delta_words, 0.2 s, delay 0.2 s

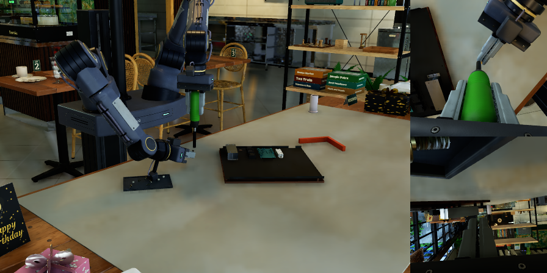R -46 501 1381, 63 35 70, -74 0 67, 2. L -31 347 1386, -2 100 0, -97 -1 26, 31. Base. Camera 546, 0 30 95, 100 -1 0

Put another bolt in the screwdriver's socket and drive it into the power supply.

R right 0 close 1 L left 3 down 4 away 3 close 31 B500500500
